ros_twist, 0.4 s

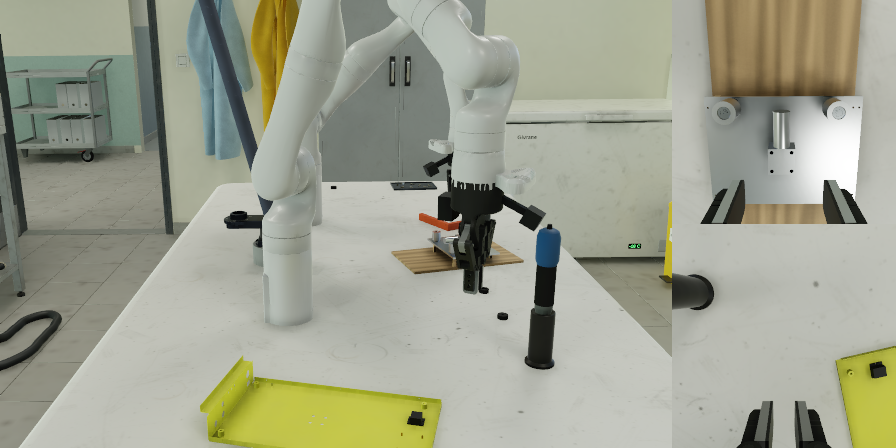R 358 -596 942, 0 1 -100, -47 -88 -1, 14. L 445 13 883, 0 0 -100, -27 96 0, 50. Camera 166 -1569 1303, -1 96 -28, 100 1 -1

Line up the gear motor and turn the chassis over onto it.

right_twist: {linear: {x: -0.057, y: -0.125, z: -0.063}, angular: {x: 0.00, y: 0.01, z: -1.18}}
right_gripper: {position: 0.014}
left_twist: {linear: {x: 0.000, y: 0.000, z: 0.000}, angular: {x: 0.00, y: 0.00, z: 0.00}}
left_gripper: {position: 0.050}
